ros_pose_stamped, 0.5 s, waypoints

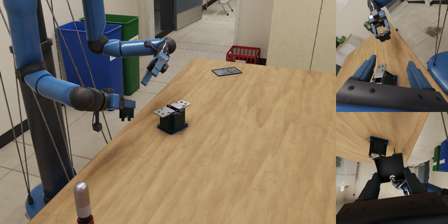R 369 -120 166, 19 86 -47, -96 7 -25, 58. L 363 117 182, -2 -94 -34, -68 26 -68, 75. Base. Camera 942 -1146 737, -33 83 -46, 93 36 -2
right_pose: {position: {x: 0.3689, y: -0.1204, z: 0.1662}, orientation: {x: -0.628, y: 0.584, z: 0.261, w: 0.444}}
right_gripper: {position: 0.0584}
left_pose: {position: {x: 0.3629, y: 0.1172, z: 0.1818}, orientation: {x: 0.297, y: -0.764, z: 0.529, w: 0.218}}
left_gripper: {position: 0.0747}
base: {forward: 0.0000, left: 0.0000, turn_left: 0.000}

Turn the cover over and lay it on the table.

right_pose: {position: {x: 0.3437, y: -0.0276, z: 0.2074}, orientation: {x: -0.622, y: 0.403, z: 0.340, w: 0.578}}
right_gripper: {position: 0.0484}
left_pose: {position: {x: 0.3581, y: 0.0677, z: 0.1871}, orientation: {x: 0.349, y: -0.628, z: 0.607, w: 0.339}}
base: {forward: 0.0001, left: -0.0001, turn_left: 0.000}
